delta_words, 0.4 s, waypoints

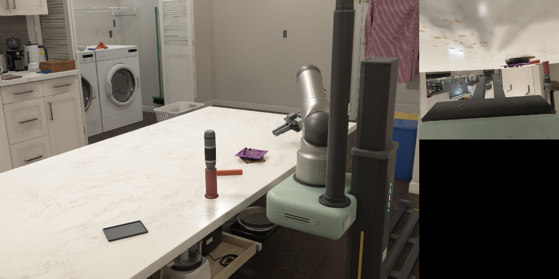R 286 536 1946, -90 37 -24, 26 0 -97, 16. Base. Camera 604, -1 28 96, 100 3 0

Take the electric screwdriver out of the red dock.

R left 2 up 17 near 4 tipright 1 open 3
